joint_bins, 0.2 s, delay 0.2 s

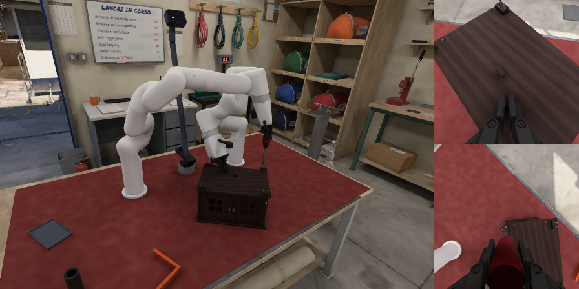R joints 39 20 22 74 -12 70 17, 431 192 375, 22 22 -95, 70 -72 0, 36. L joints 41 -15 19 143 -42 46 98, 347 19 204, 58 10 -81, 17 -99 0, 7. Camera 1110 -556 762, -74 52 -42, 55 83 5

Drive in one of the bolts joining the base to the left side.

128 129 128 123 128 132 127 76 128 128 128 128 128 128 128 24
